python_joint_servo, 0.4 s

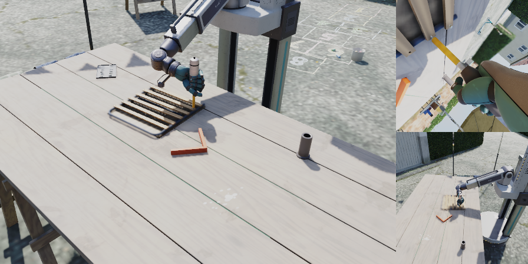R joints -9 68 119 74 -87 150, 586 300 132, 42 90 -14, -89 38 -26, 0, tips 36 65 102, 19 31 74, 6 29 74, -8 26 70, -21 27 70. Torso joints 691. Base. Camera 1573 1208 853, -61 -56 -56, -68 73 1
arm.servo_j([-0.149, 1.179, 0.119, 1.296, -1.513, 2.618])
arm.gripper.move(0.000)
arm.move_thumb(0.036, 0.065, 0.102)
arm.move_index(0.019, 0.031, 0.074)
arm.move_middle(0.006, 0.029, 0.074)
arm.move_ring(-0.008, 0.026, 0.070)
arm.move_little(-0.021, 0.027, 0.070)
torso.move(0.691)
base.move(0.000, 0.000, 0.000)

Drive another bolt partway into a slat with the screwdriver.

arm.servo_j([-0.148, 1.183, 0.119, 1.302, -1.515, 2.618])
arm.move_thumb(0.035, 0.069, 0.100)
arm.move_index(0.020, 0.030, 0.063)
arm.move_middle(0.006, 0.029, 0.073)
arm.move_ring(-0.009, 0.029, 0.052)
arm.move_little(-0.018, 0.027, 0.051)
